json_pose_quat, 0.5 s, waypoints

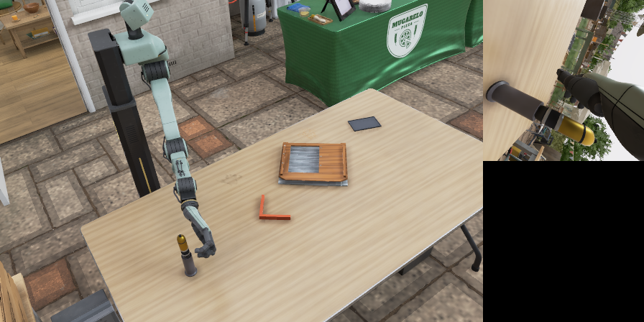R -86 -876 144, -72 -59 -36, 66 -75 -7, 0, tips 79 114 95, 31 97 125, 7 101 133, -17 94 126. Base. Camera -186 -1887 1331, 25 74 -63, 92 -39 -10
{"arm": {"position": [-0.086, -0.876, 0.144], "rotation": [0.171, 0.766, 0.308, -0.537], "gripper": 0.000, "thumb": [0.079, 0.114, 0.095], "index": [0.031, 0.097, 0.125], "middle": [0.007, 0.101, 0.133], "ring": [-0.017, 0.094, 0.126]}, "base": [0.000, 0.000, 0.000]}

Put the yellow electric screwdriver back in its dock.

{"arm": {"position": [-0.036, -0.837, 0.182], "rotation": [0.170, 0.766, 0.307, -0.538], "gripper": 0.001, "middle": [0.006, 0.101, 0.134], "ring": [-0.018, 0.095, 0.126]}}
